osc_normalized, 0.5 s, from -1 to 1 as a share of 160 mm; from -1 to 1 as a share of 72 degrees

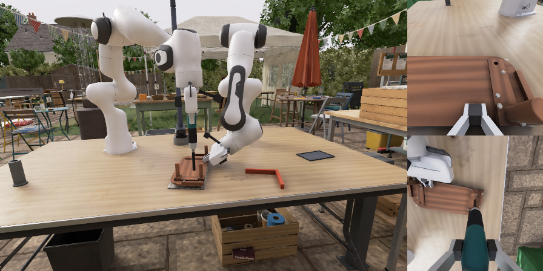R 574 22 254, 0 2 -100, 100 -6 0, 31. L 394 94 34, -21 -83 -52, -97 24 -1, 0. Camera 1301 -38 380, -96 13 -25, 14 99 -3

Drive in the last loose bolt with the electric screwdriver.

[-0.010, 0.009, -0.173, 0.000, 0.000, 0.000, 0.46, 0.000, 0.000, 0.000, 0.000, 0.000, 0.000, 1.00]
